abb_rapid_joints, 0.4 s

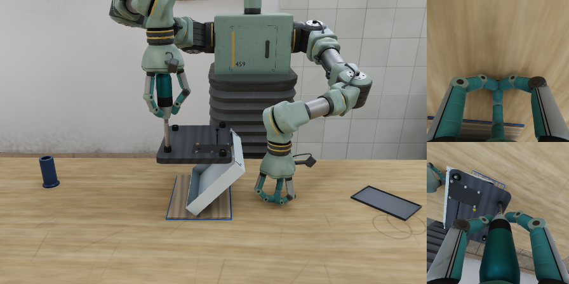R joints 111 28 -108 64 -105 112 -87, 607 -233 277, -1 2 -100, -11 -99 -2, 23, tips 0 -17 146, 21 10 146, -14 10 146. L joints 72 12 -86 71 -138 101 67, 559 41 -1, 0 -1 -100, 77 64 -1, 0, tips 0 8 131, 7 -4 131, -7 -4 131. Torso joints 319. Base. Camera 1416 -90 515, -93 -4 -37, -4 100 -1
T_ROB_R: MoveAbsJ [111.4,28.2,-107.8,63.8,-105.3,111.9,-87.4], vmax, fine, tool0;
T_ROB_R: g_MoveTo 22.6;
T_ROB_R: Set_thumb [0.0,-17.0,146.3];
T_ROB_R: Set_index [21.2,10.3,146.3];
T_ROB_R: Set_middle [-14.1,9.9,146.1];
T_ROB_L: MoveAbsJ [72.2,12.0,-86.2,70.5,-138.0,101.5,67.1], vmax, fine, tool0;
T_ROB_L: g_MoveTo 0.1;
T_ROB_L: Set_thumb [0.0,8.2,131.1];
T_ROB_L: Set_index [6.8,-4.2,131.2];
T_ROB_L: Set_middle [-6.8,-4.1,130.6];
Set_torso [318.9];
Set_base [0.0,0.0,0.0];

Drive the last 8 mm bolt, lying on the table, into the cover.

T_ROB_R: MoveAbsJ [111.5,28.4,-107.8,64.4,-105.4,111.7,-87.0], vmax, fine, tool0;
T_ROB_R: g_MoveTo 8.0;
T_ROB_R: Set_thumb [1.0,7.9,131.3];
T_ROB_R: Set_index [-12.9,-8.5,121.3];
T_ROB_R: Set_middle [15.0,-7.1,123.1];
T_ROB_L: MoveAbsJ [73.5,12.3,-86.2,71.6,-137.5,102.6,67.2], vmax, fine, tool0;
T_ROB_L: g_MoveTo 0.0;
T_ROB_L: Set_thumb [0.0,7.0,130.7];
T_ROB_L: Set_index [4.4,-2.6,129.4];
T_ROB_L: Set_middle [-5.8,-2.9,129.6];
Set_base [0.0,-0.1,0.0];
